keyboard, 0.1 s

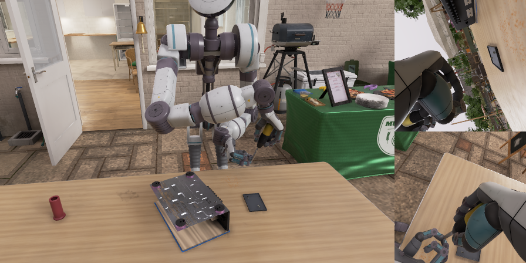R 292 531 1054, -35 92 16, 94 35 -1, 24, tips 20 34 152, 34 77 154, 8 80 154. L 260 653 1068, 87 15 -47, 44 15 88, 0, tips 25 -50 133, 28 -65 134, 9 -54 84. Base. Camera 782, 0 42 91, 100 1 0

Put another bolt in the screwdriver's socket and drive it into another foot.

R> x15
